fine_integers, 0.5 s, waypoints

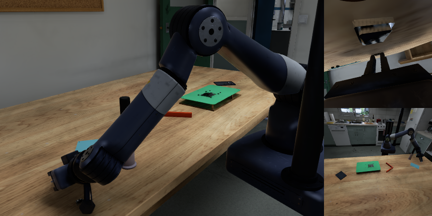R 343 587 15, 85 18 -50, -22 98 -1, 16. Base. Camera -328 726 417, 78 -54 -33, -57 -82 -1
34255,58653,1483,-2351,20832,1226,1582,0,0,0

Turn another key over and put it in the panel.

36575,54146,17223,-891,26374,139,1319,0,0,0
